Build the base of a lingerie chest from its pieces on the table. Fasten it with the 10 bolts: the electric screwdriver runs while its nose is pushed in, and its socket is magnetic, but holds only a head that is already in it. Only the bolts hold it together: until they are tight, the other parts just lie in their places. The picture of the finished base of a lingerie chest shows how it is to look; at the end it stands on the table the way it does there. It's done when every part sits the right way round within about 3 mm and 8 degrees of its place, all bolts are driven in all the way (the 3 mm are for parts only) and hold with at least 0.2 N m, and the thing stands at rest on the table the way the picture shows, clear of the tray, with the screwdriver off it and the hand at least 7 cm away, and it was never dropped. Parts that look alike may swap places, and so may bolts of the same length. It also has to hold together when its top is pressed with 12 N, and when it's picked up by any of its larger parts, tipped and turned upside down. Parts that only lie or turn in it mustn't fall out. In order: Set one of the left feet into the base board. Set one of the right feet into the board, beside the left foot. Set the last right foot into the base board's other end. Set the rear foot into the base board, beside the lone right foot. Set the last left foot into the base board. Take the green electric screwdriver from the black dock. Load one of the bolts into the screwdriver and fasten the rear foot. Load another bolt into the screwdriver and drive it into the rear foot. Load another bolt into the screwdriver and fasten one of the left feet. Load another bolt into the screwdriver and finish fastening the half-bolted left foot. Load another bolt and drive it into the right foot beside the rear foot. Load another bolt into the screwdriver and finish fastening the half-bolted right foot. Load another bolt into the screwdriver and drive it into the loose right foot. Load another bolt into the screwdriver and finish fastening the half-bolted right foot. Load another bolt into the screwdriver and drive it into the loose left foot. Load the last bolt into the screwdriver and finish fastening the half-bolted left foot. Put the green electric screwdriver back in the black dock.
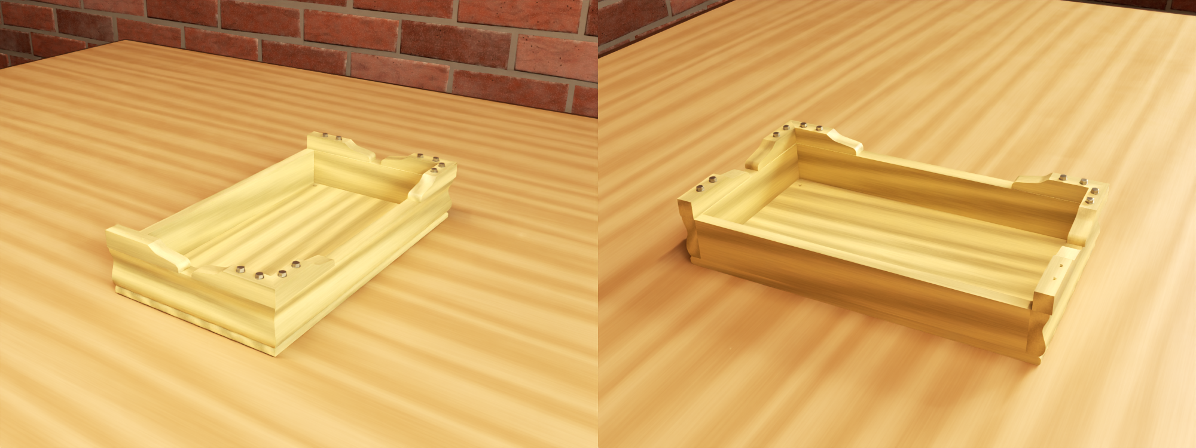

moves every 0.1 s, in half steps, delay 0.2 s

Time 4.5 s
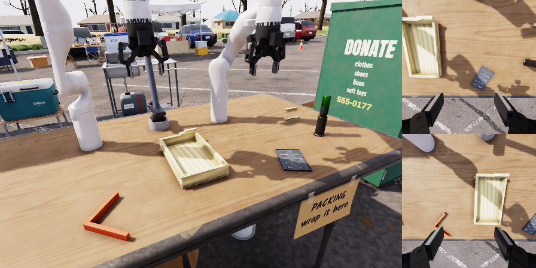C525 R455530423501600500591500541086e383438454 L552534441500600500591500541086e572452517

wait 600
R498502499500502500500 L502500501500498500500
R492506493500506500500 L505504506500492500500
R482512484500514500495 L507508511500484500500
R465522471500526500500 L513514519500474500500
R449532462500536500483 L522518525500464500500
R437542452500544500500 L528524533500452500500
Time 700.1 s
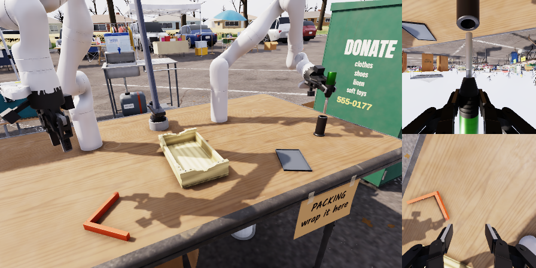C525 R401566382498600500419498559058e417450450 L633560480508524403600499508032e598472529

L498538501
L498550501
L499556502
L500556500
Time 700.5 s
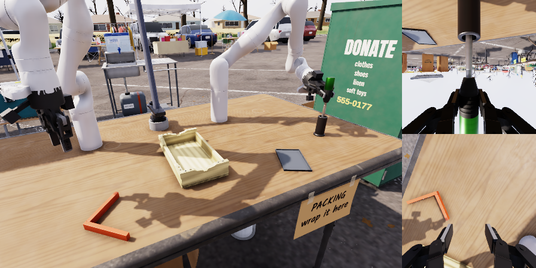C525 R401566382498600500419498559058e417450450 L632567480508525403600499508032e602476529

L500552500
L500546500
L502534501
L500524500
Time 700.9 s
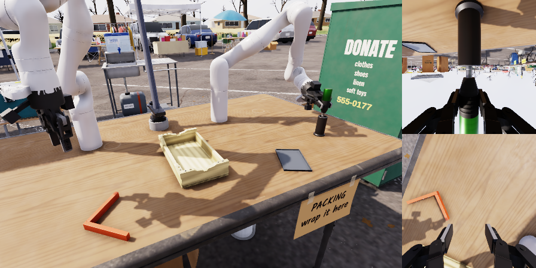C525 R401566382498600500419498559058e417450450 L632577480508524403600499508032e609486530

L500516500
L499512502
L499508502
L499506502
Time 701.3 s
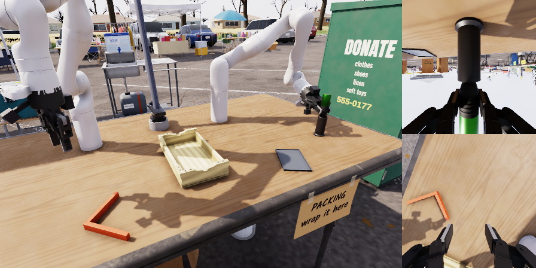C525 R401566382498600500419498559058e417450450 L632583480508524403600499508032e612491531

hold
hold
L499502502
hold
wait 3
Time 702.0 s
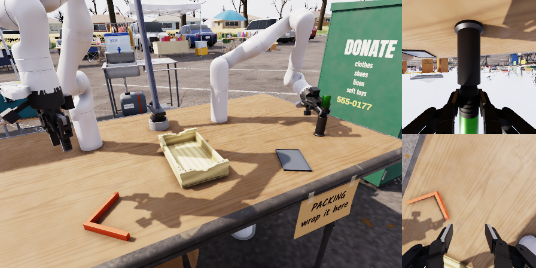C525 R401566382498600500419498559058e417450450 L632584480508524403600499508032e612492531

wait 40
L499502502500500500526
hold
hold
hold
hold
hold
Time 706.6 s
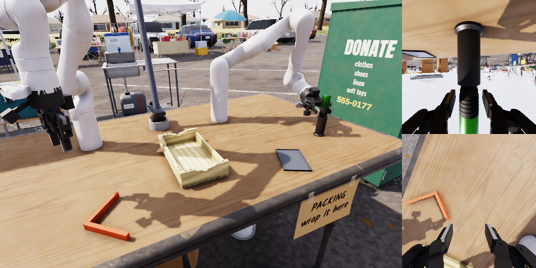C525 R401566382498600500419498559058e417450450 L632585480509524403600499509059e613493531

hold
L499498504
L499496512
L500494523
L499492531
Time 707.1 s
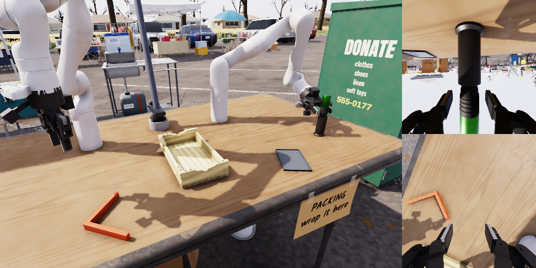C525 R401566382498600500419498559058e417450450 L632584481508524403600499508059e613492531

L498490541
L496488549
L497488545
L497488539
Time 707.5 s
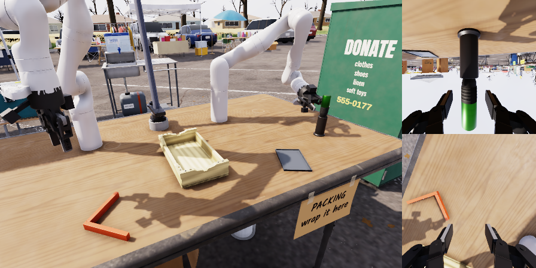C525 R401566382498600500419498559058e417450450 L632583487509524403600499509059e612492535

L498492529
L500496521
L498498508e498498514
L499500504
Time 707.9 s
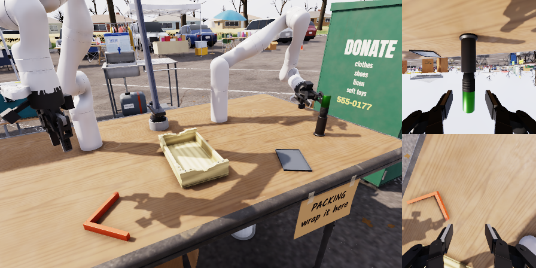C525 R401566382498600500419498559058e417450450 L631581496509524403600499509059e611490541

hold
hold
hold
hold
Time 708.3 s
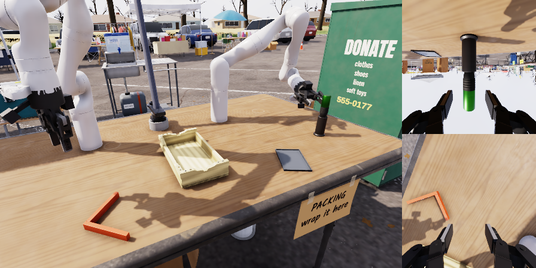C525 R401566382498600500419498559058e417450450 L631580496509524403600499509059e611490543

hold
hold
hold
hold
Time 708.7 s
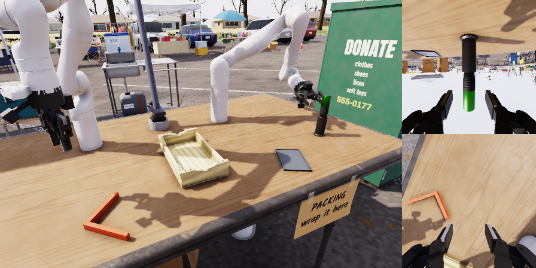C525 R401566382498600500419498559058e417450450 L631581496508524403600499508059e611490543

hold
hold
hold
hold
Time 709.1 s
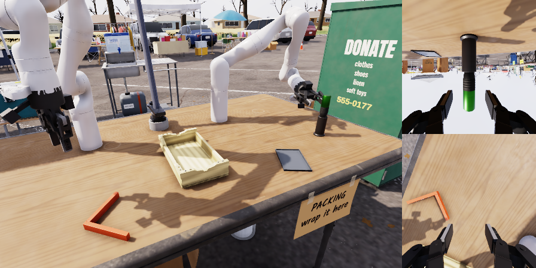C525 R401566382498600500419498559058e417450450 L631581496508524403600499508059e611490543

done
